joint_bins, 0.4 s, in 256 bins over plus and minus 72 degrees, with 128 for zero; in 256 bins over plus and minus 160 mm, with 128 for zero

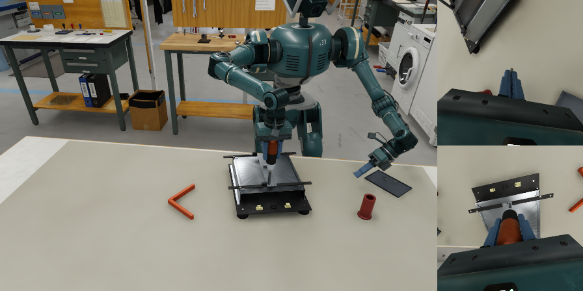R joints 97 37 -102 70 -82 84 32, 569 -259 220, 0 0 -100, 0 -100 0, 34. L joints 39 23 -33 69 79 -81 49, 530 104 73, -1 -71 -70, -53 60 -60, 2. Torso joints 412. Base. Camera 1438 -528 822, -84 9 -53, 11 99 -2

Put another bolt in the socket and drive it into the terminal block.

128 128 128 129 128 128 128 0 127 115 140 108 145 129 160 1 128 128 128 128
